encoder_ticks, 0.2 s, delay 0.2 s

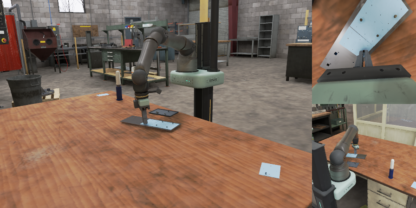R joints -19 71 16 59 -14 55 -122, 627 312 787, -7 3 -100, 41 91 -1, 5. Torso joints 558. Base. Camera 1322 1353 1209, -57 -78 -26, -80 60 -3
1827,2854,2227,2714,1886,2674,659,5,558,0,0,2048

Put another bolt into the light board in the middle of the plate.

1826,2860,2227,2708,1886,2673,659,5,558,0,0,2048
